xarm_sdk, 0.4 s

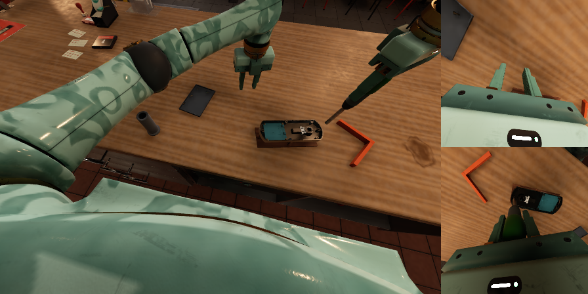R 499 -253 226, 0 0 -100, -63 78 0, 35. L 603 14 96, 0 0 -100, 30 -95 0, 36. Base. Camera 171 14 485, 40 9 -91, 23 -97 0
right.set_servo_cartesian([498.9, -252.8, 225.8, 180.0, 0.3, -140.8])
right.set_gripper_position(269)
left.set_servo_cartesian([602.6, 13.9, 96.0, 179.8, -0.2, 17.7])
left.set_gripper_position(278)
base.move(0.0, 0.0, 0.0)

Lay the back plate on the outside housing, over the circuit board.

right.set_servo_cartesian([498.8, -253.4, 226.5, 179.9, 0.4, -140.8])
right.set_gripper_position(192)
left.set_servo_cartesian([602.4, 13.3, 96.0, 179.9, -0.2, 17.7])
base.move(0.0, -61.5, 0.0)
